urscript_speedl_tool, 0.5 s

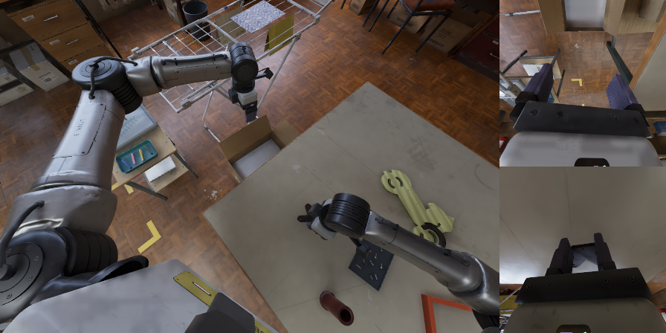R 211 551 39, 0 100 0, -61 0 -79, 37. L -19 489 427, 0 100 1, 44 1 -90, 90. Base. Head 30 68. Camera 609, 0 93 37, 100 0 0

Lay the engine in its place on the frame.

speedl(in_tool([0.123, -0.167, -0.002, -0.01, 0.01, 1.37]), a=5) # right
rq_move(186) # right
speedl(in_tool([0.000, 0.000, 0.000, 0.00, 0.00, 0.00]), a=5) # left
rq_move(12) # left
set_base([0.000, 0.000, 0.000])
set_head([0.00, 0.00])
